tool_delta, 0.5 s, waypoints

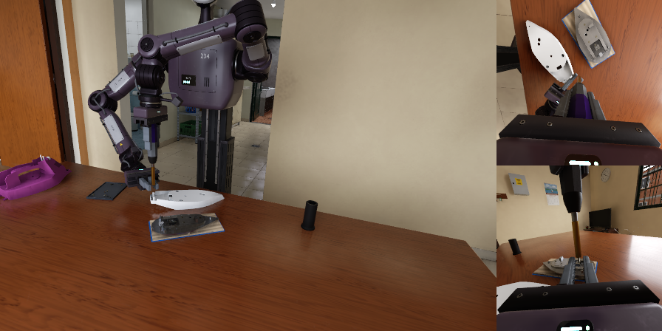R -292 396 862, 62 0 -78, -78 0 -62, 15. L -285 248 854, 0 100 0, -28 0 -96, 29. Base. Camera 493, 3 32 95, 100 -8 0

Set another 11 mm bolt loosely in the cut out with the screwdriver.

R494503466499495515500 L510507496500500500471 B500500500
